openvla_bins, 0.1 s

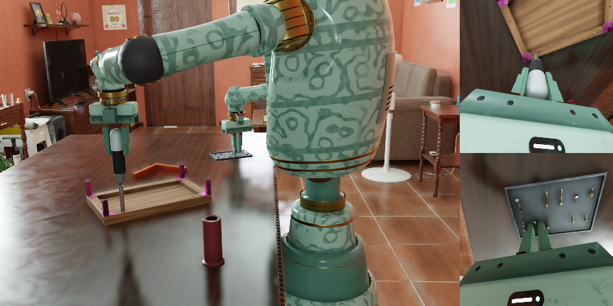R 29 -13 1876, 3 97 24, -92 12 -38, 9. L -286 -8 1199, 2 96 26, 100 -1 -7, 32. Base. Camera 483, -3 -97 -26

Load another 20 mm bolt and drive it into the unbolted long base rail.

128 128 128 128 128 128 2 128 128 128 128 128 128 51 128 128 128
